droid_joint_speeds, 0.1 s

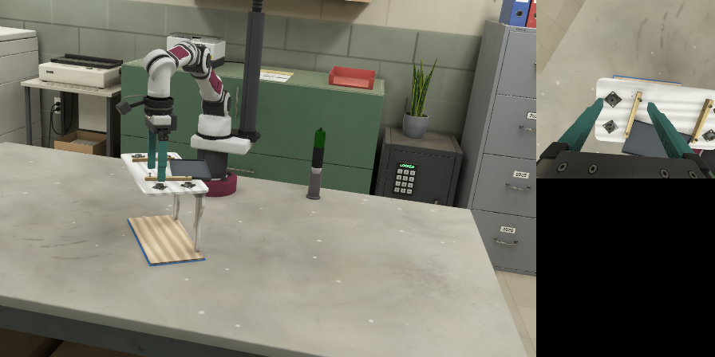R joints -1 52 41 -34 106 -159, 533 8 226, -1 -1 -100, -81 -58 1, 80. Camera 1778 473 669, -94 -15 -32, -19 98 9

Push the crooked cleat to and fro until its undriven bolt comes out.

[0.00, 0.03, -0.04, 0.00, 0.01, 0.00, 0.00]
